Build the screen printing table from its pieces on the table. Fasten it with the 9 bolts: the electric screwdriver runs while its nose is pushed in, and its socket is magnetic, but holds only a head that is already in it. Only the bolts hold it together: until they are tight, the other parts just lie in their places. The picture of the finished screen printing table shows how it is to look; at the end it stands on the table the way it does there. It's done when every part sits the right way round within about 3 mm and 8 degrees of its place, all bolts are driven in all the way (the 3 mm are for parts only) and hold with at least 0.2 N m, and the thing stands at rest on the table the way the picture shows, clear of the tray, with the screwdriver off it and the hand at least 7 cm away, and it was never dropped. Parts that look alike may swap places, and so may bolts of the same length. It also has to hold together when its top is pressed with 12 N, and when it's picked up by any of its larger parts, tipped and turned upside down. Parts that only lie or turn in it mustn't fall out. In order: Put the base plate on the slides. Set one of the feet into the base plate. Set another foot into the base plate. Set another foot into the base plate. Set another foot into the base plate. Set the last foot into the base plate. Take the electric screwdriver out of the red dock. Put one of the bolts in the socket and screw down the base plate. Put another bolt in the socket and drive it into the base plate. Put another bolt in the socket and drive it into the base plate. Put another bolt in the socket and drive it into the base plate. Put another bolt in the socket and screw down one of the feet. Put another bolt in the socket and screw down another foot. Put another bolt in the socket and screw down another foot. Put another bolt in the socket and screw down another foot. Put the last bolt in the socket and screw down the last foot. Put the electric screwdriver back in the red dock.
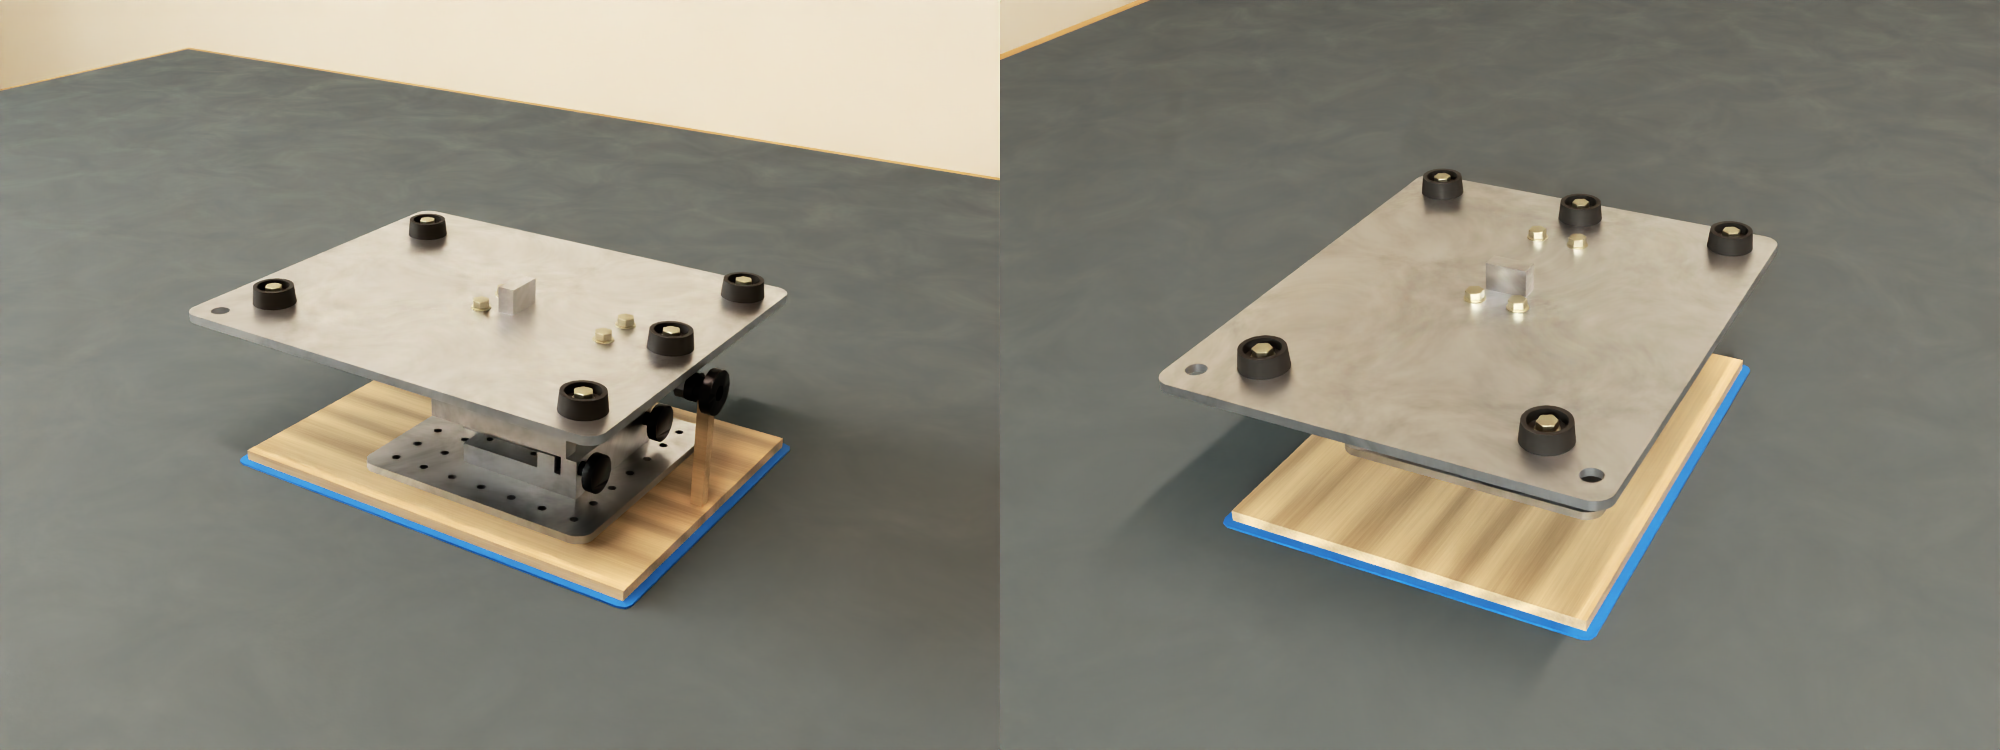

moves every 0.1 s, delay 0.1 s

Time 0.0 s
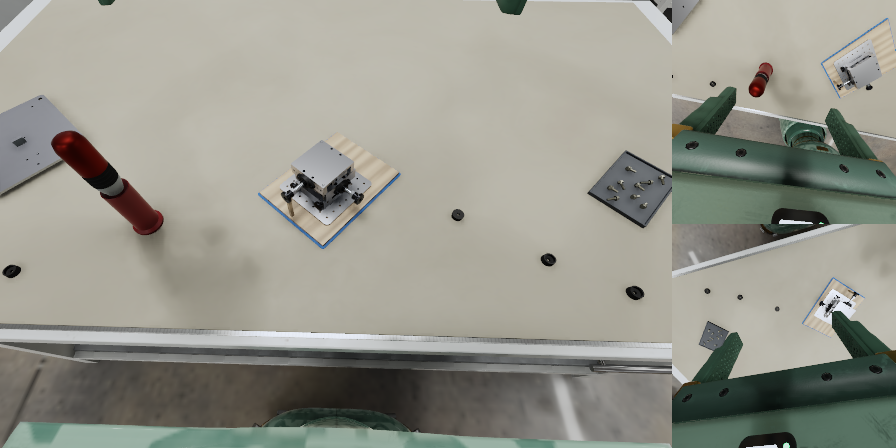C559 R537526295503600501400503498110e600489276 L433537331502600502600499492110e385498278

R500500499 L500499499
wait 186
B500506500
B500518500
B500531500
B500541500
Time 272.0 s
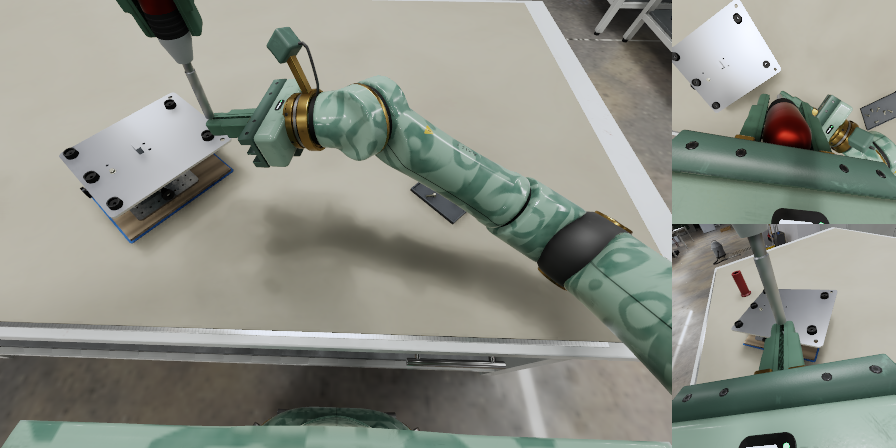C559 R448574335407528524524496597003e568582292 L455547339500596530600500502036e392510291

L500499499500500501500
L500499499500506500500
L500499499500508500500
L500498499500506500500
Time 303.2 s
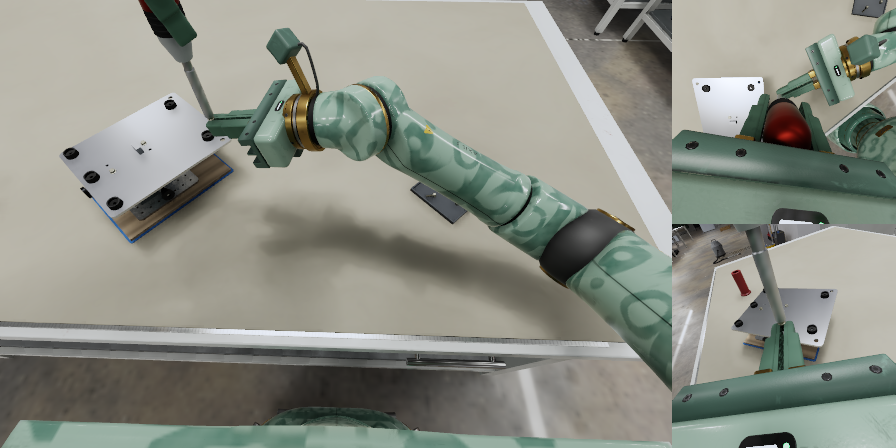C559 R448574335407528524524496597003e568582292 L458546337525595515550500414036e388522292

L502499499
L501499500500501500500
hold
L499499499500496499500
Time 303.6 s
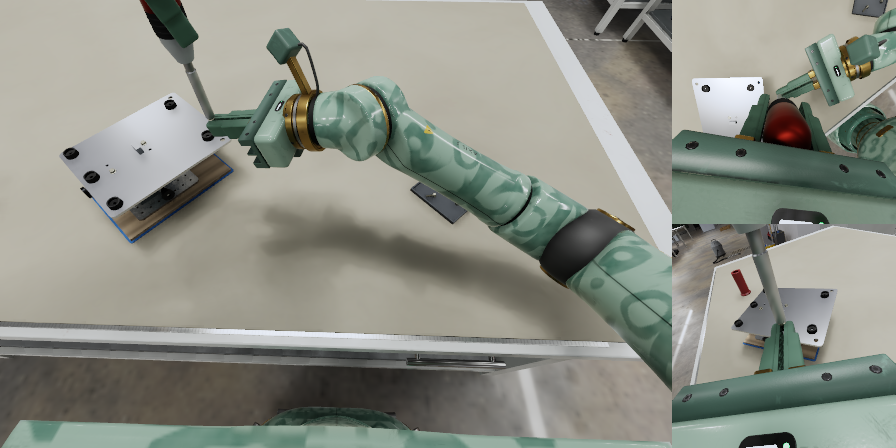C559 R448574335407528524524496597003e568582292 L458547337525596515550501413036e388522292

L499499499501488500500
L499499500501483500500
L499499500500481500500
L499499500500481500500
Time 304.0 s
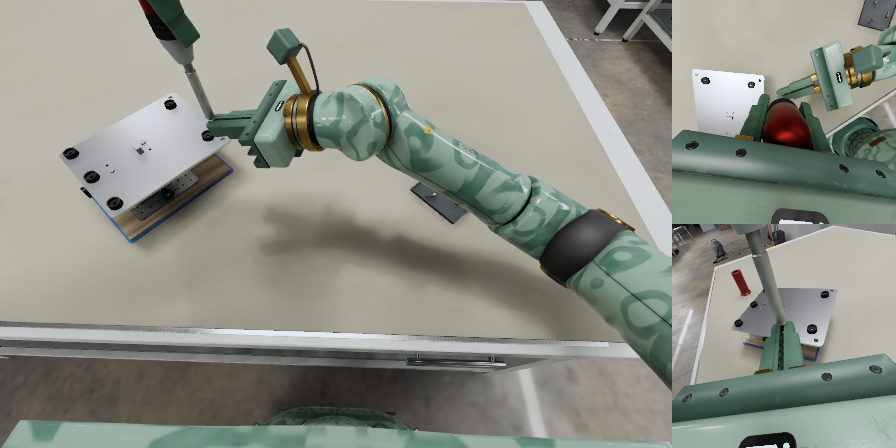C559 R448575335407528524524496597003e568582292 L458547337523595519562501422036e388520291

L499499500500482500500
L499499500500482500500
L499499500500481500500
L499499500500481501500
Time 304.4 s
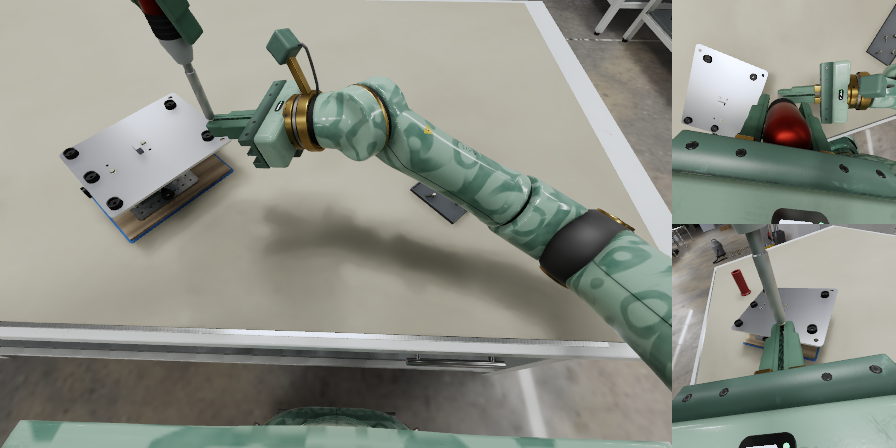C559 R448575335407528524524496597003e568582292 L457547338517595525582500442036e388517291

L499499499500482501500
L499499499501482500500
L499499499501481500500
L499499499500481500500
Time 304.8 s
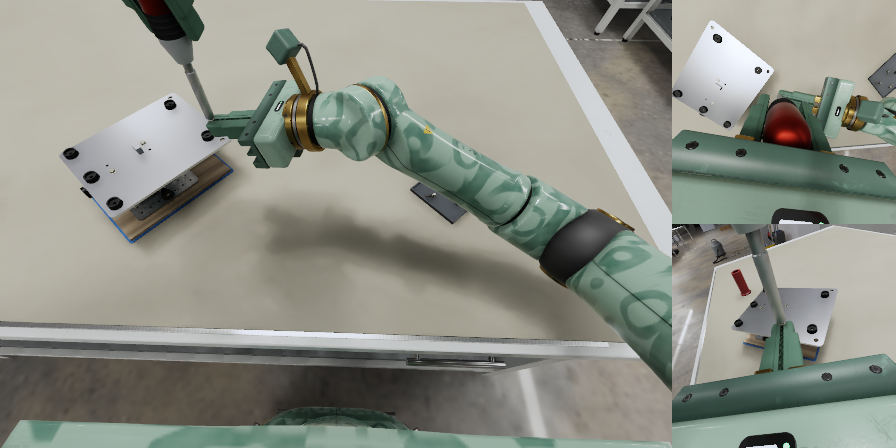C559 R448575335407528524524496597002e568582292 L456547338509595529595500468036e389512290

L499499500500482500500
L499499499500482500500
L498499499500482500500
L499499499500488500500
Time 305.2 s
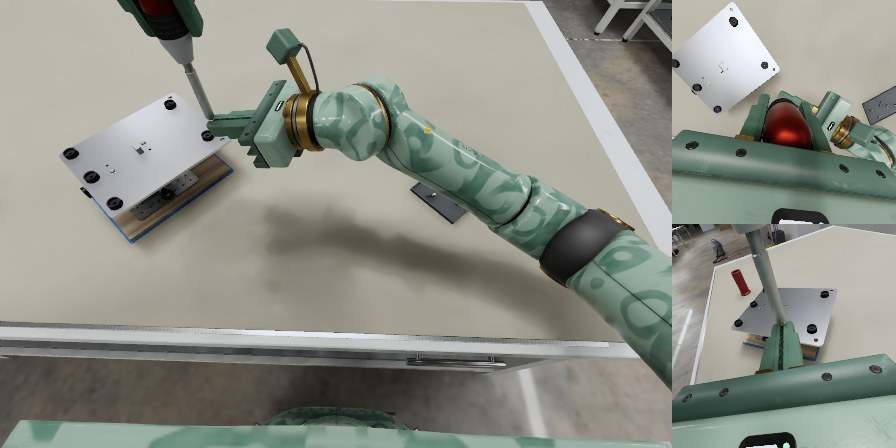C559 R448575335407528524524496597002e568582292 L456547339501595530600500496036e392507290

L500500499500498500500
L500500499500505500500
L500500499500508500500
L501500499500507500500
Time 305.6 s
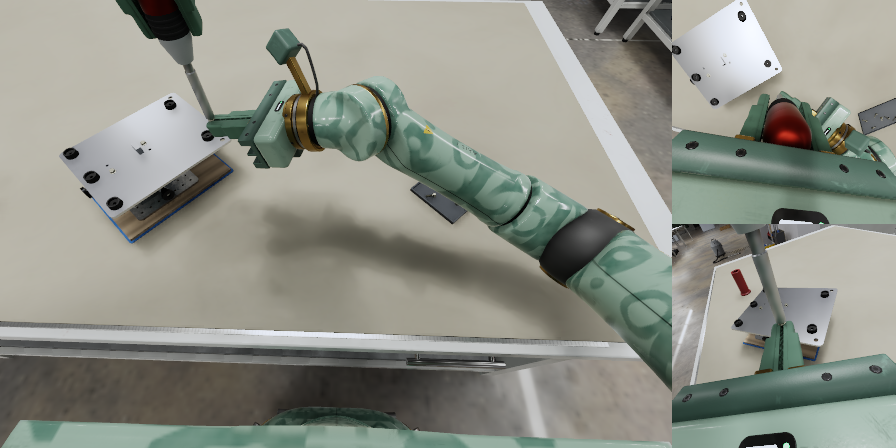C559 R448575335407528524524496597002e568582292 L455547339499595530600500503036e392506290

L501499499
hold
R500498499500500501500
hold
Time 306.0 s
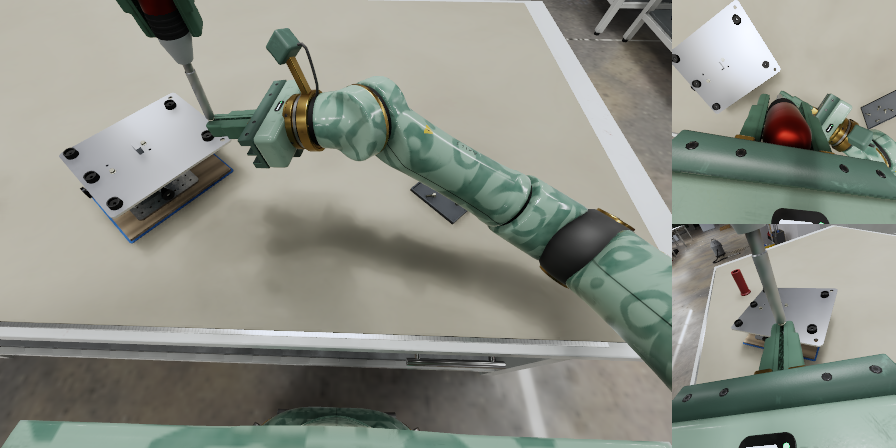C559 R448575335407528524524496597003e568581292 L455547339501595530600500497036e392507290

hold
hold
Le502481491
hold
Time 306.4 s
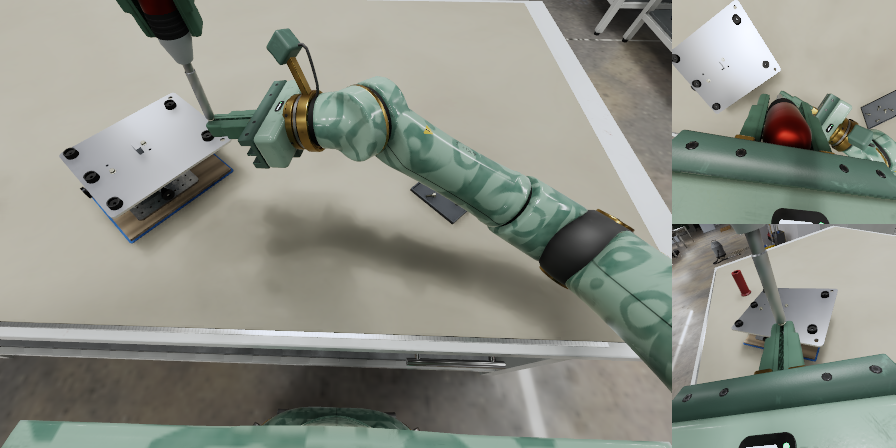C559 R448575335407528524524497597003e568582292 L455547339501595530600500496036e392507290

hold
hold
hold
hold
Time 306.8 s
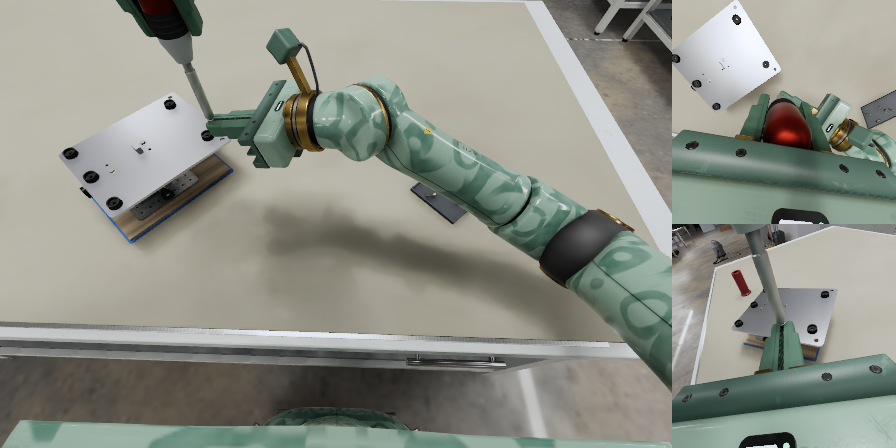C559 R448574335407528524524497597003e568582292 L455547339501595530600500497036e392502287

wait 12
L500497499
L499492499
L499487499500498500500
L499484499500493500500
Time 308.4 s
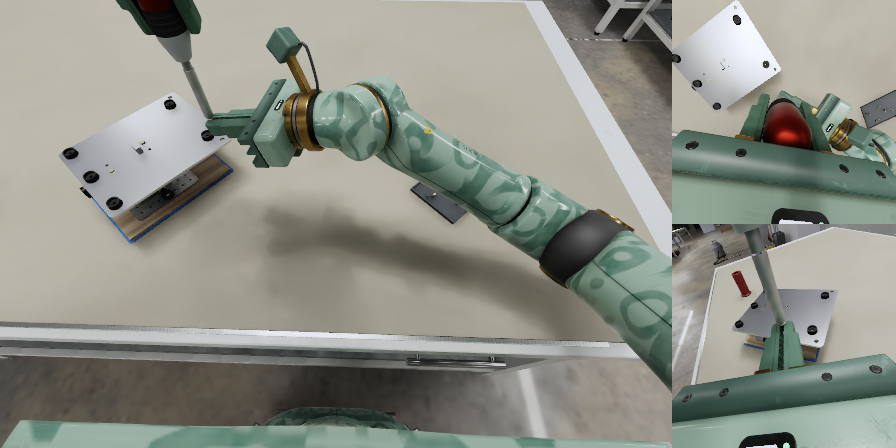C559 R448574335407528524524496597003e568582292 L455545339501595530600500497036e392502287

L499486499501491501500
L500490499501493501500
L500494499500496500500
R500500500
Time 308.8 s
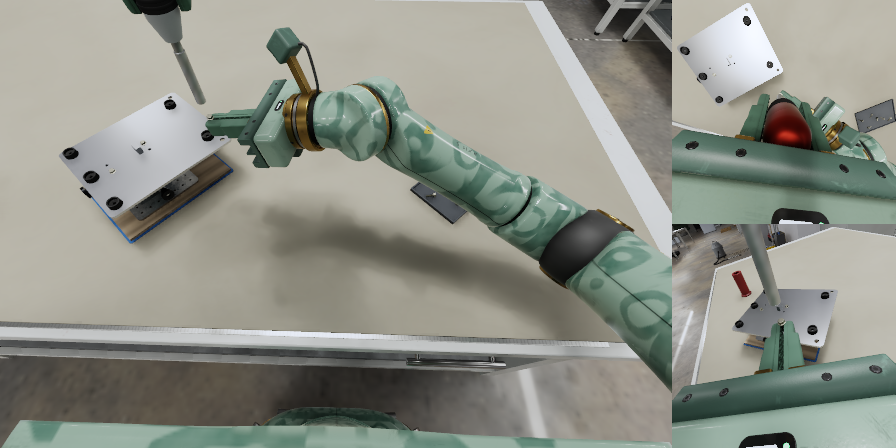C559 R448574335407528524524496597003e568582292 L455541339497595530600501507036e394497286

L500498499
hold
hold
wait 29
L500500499
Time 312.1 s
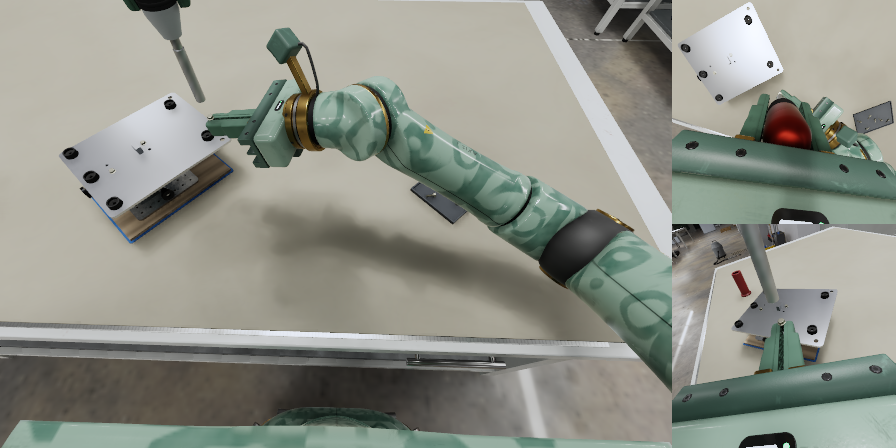C559 R448574335407528524524497597003e568582292 L455540339497595530600500508036e394497286

L501507499
L502513499
L501512499
L500507499
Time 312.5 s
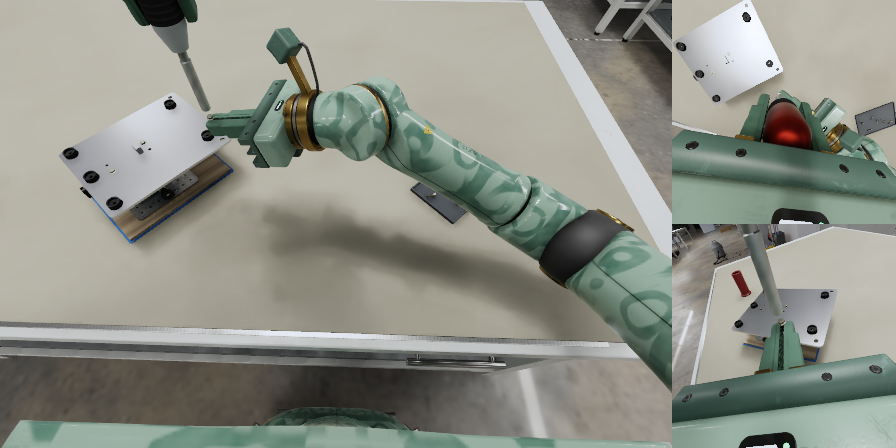C559 R448574335407528524524497597003e568582292 L455544339497595530600501508036e394498286

L499503499
L499502499
L501501499
L502499498
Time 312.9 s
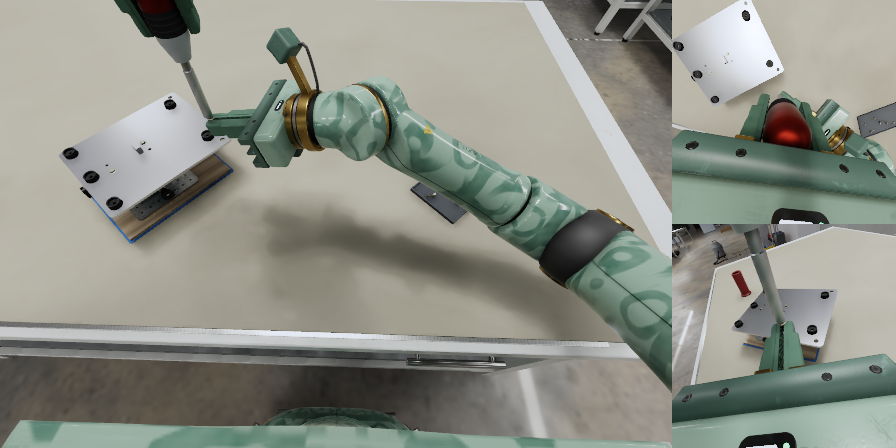C559 R448574335407528524524497597003e568582292 L455546339497595530600500508036e393500287

L502499499
L501499500
hold
L500500499500502500500
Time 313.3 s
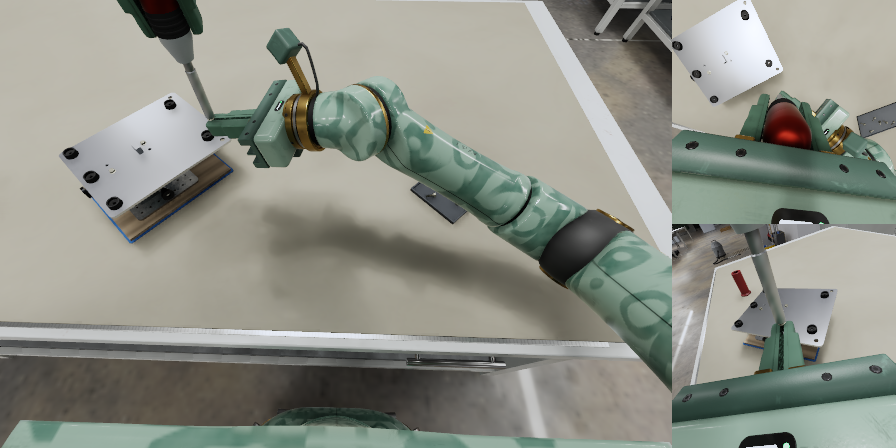C559 R448574335407528524524497597003e568582292 L455546339497595530600501508036e394500287

L500500499500509500500
L500499499500515500500
L501499499500518500500
L501499499500519500500
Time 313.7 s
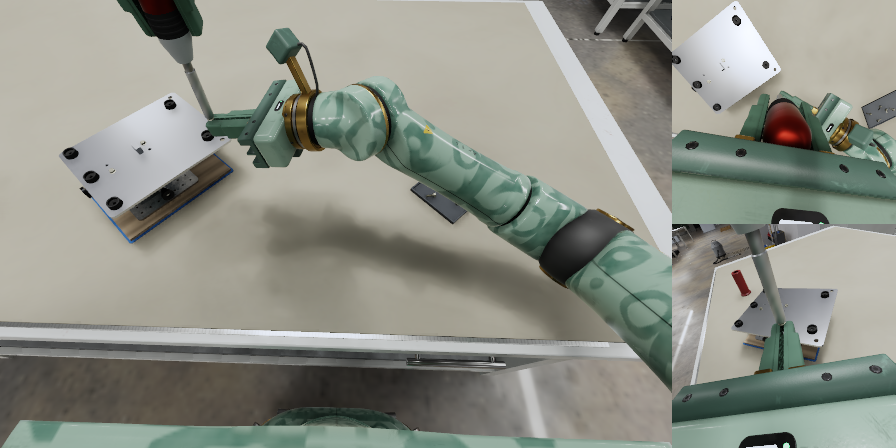C559 R448574335407528524524496597003e568582292 L456547339502595530600501492036e392502287

L502500498500519500500
L501500499500518500500
L501499499500518500500
L501499499500519500500
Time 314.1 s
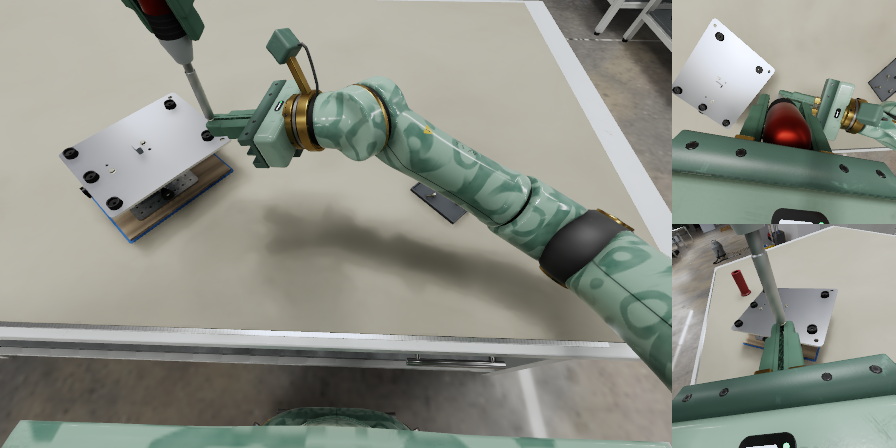C559 R448574335407528524524496597003e568582292 L456547338510595529593501465036e389507287

L501499498500519500500
L501499498500518500500
R501500499 L501498498500518500500
L501498498500518500500
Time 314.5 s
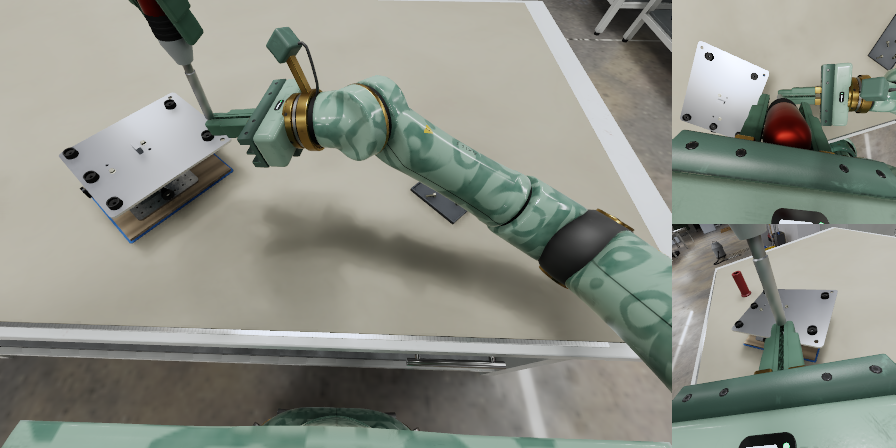C559 R448574335407528524524496597003e568582292 L457547338518595525580501440036e387511288

L501498498500518500500
L501498498500519500500
L501498498500519500500
L500498498500515501500
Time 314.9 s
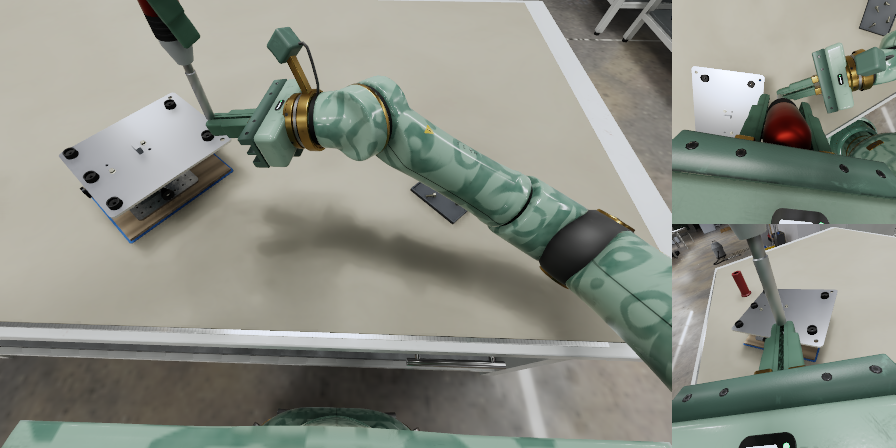C559 R448574335407528524524496597003e568582292 L458547337524595519559501420036e387515289

L500499499500505501500
L500499499500496500500
L500499499500492500500
L499498499500492500500
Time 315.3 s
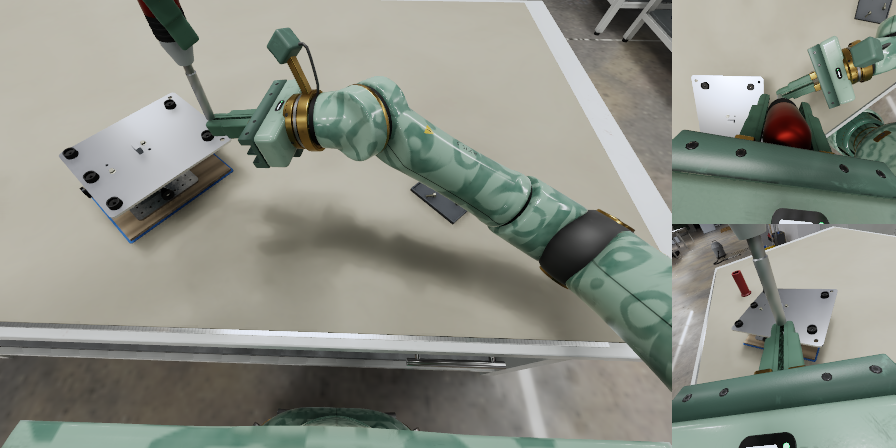C559 R448574335407528524524497597003e568582292 L458547337525595518556501417036e386516289

hold
hold
L500498499
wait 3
Le501493498
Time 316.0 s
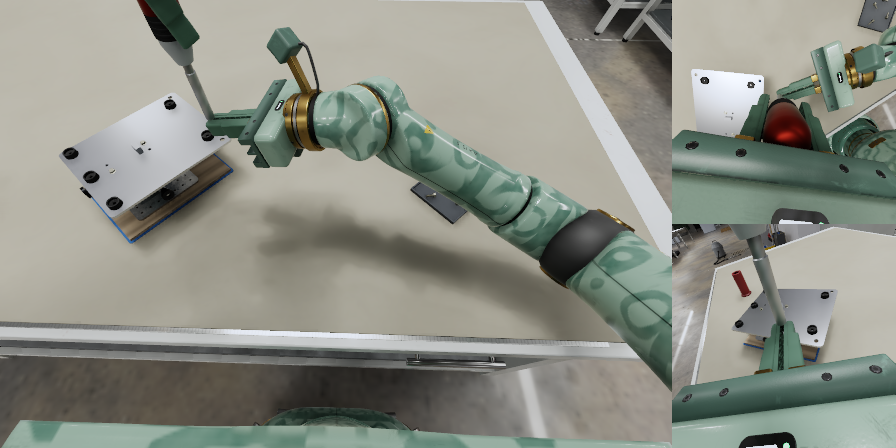C559 R448574335407528524524496597003e568582292 L458547337524595519560501420036e386515289

hold
hold
hold
hold
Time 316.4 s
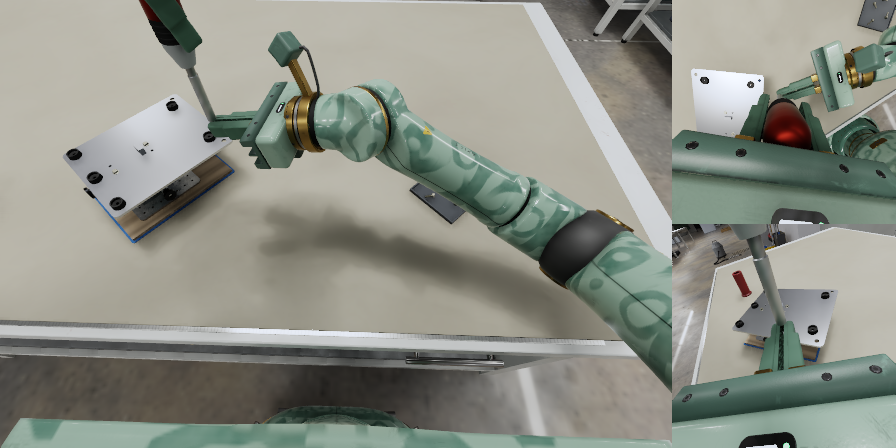C559 R448575336407528524524496597003e568582292 L458548338524595519560501420036e386515289

hold
hold
hold
hold
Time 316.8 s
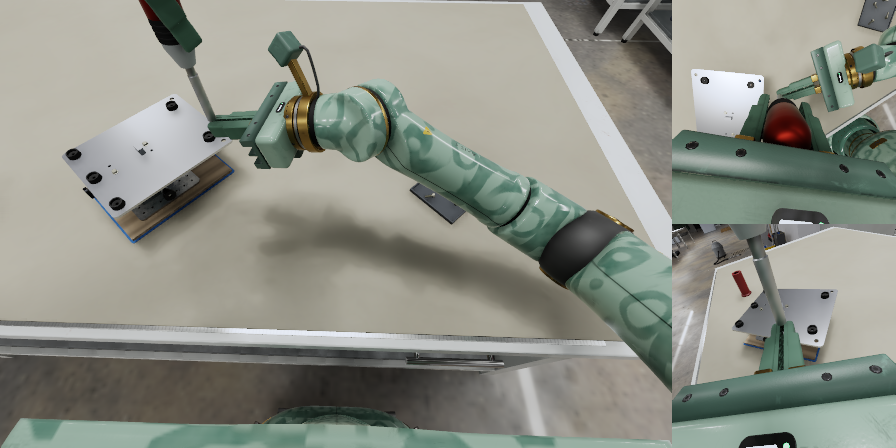C559 R448575336407528524524496597003e568582292 L458548337524595519560501420036e386515289

hold
L500498499
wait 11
R500499499500500500514
R500500499500500500513
hold
hold
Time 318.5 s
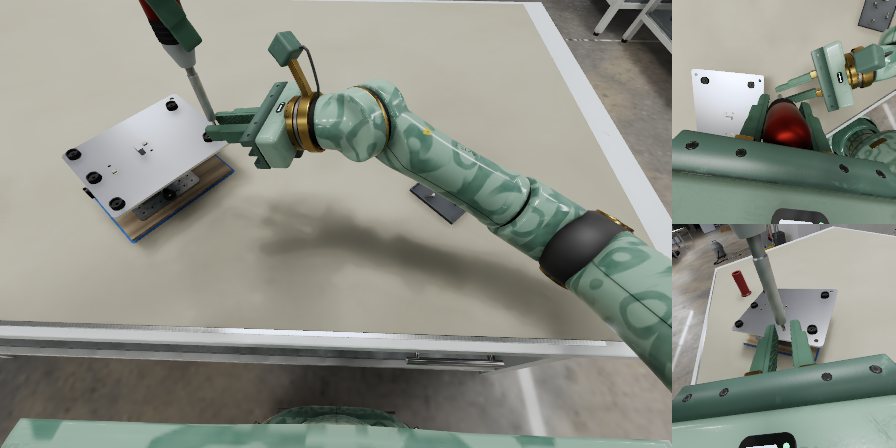C559 R448575336407528524524497597017e568582292 L458548337524595519560501420036e386515289

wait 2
R501499500
R506498498 L500494499
R513496495500500500495 L498488499
R524497493501500496500 L488490500500499500500
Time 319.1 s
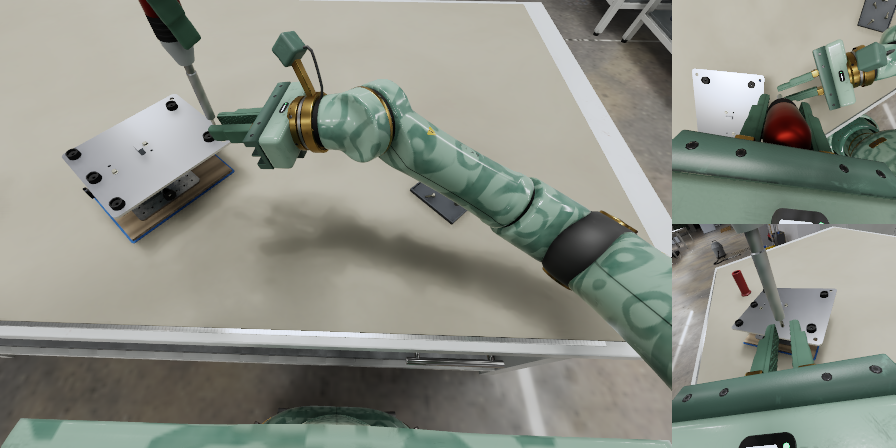C559 R450575335407528524524497597014e569582292 L457547337524595519560501420036e387514289

R535501494503499491500 L473499500
R543509496505497484500 L461508499500499500500
R547517498506495478500 L455512498500498500500
R549521498506493475500 L453515498
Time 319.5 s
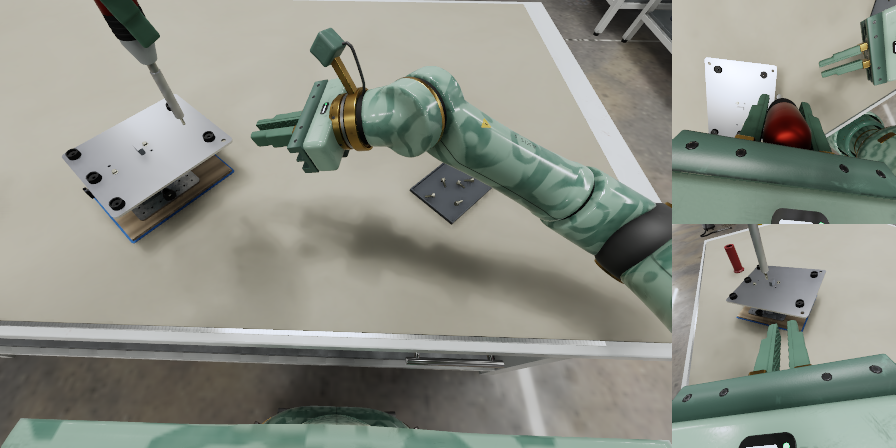C559 R466579333412542524520487597011e582577292 L445548337524595519561501421036e381516284

R551521497506492474500 L454517499499498501500
R552520496506491473500 L455517499
R552520496505490473500 L456516498500498501500
R551519496503489474500 L459516497
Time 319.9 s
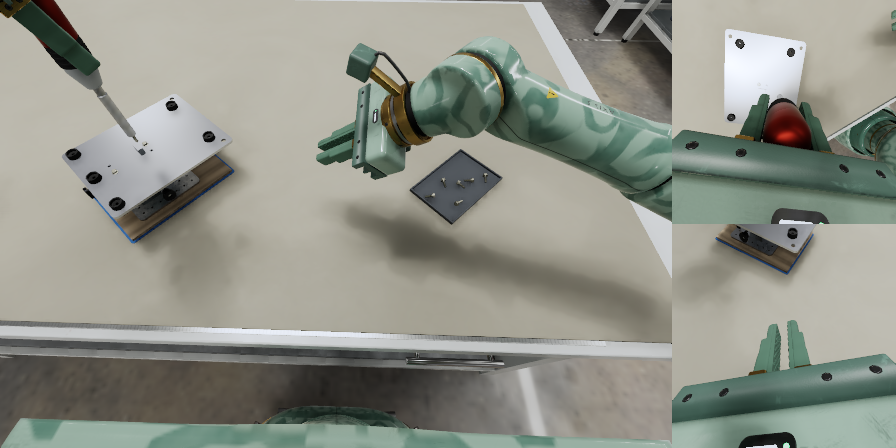C559 R488590332432570520501473596011e596563292 L424556337523595519563500423036e371524273

R551517495502489474500 L463515498500499500500
R553517496501488474500 L472512499500499500500
R555518497501488474500 L483508499
R556518499500487475500 L492504499
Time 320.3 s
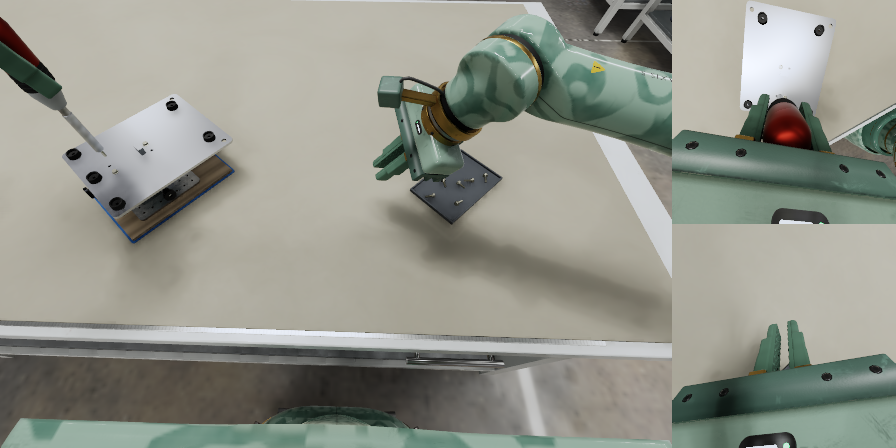C559 R512600330459590514475474593011e604550292 L410562337523595520565500424036e366529265

R556518499498487475500
R554516499497487476500
R551515498496487477500
R543512497496489480500
